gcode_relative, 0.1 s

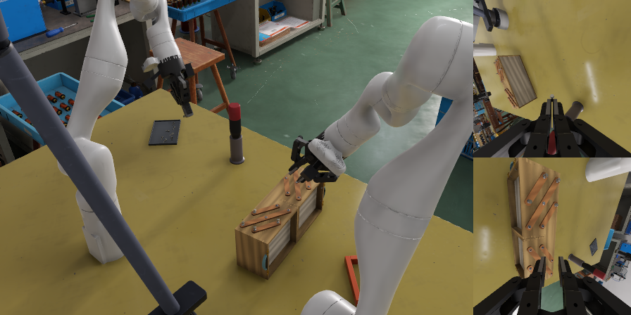R 404 -13 220, -8 59 -81, -17 79 59, 20. L 435 414 218, -17 -58 -79, 27 75 -61, 2. Camera -348 -544 945, 57 56 -60, 68 -73 -4

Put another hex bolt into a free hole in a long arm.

T1 G91 G1 X-0.9 Y5.8 Z2.2 A-0.7 B-2.5 C2.7 S20.0
T2 G91 G1 X-0.8 Y-13.3 Z-0.5 A-0.2 B3.1 C2.4 S0.0
